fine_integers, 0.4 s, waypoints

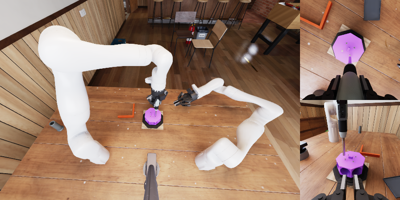R 416 -175 160, -32 89 -33, 94 34 0, 12. L 332 -19 265, 0 0 -100, 50 -87 0, 34. Camera -85 4 819, 62 3 -79, 5 -100 0
41606,-17499,16030,-11444,-16358,-8084,1187,33212,-1871,26463,-30346,-8095,30,3419

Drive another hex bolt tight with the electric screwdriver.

41603,-17505,16035,-11444,-16357,-8084,1186,33468,-1653,24977,-30350,-8108,37,2443
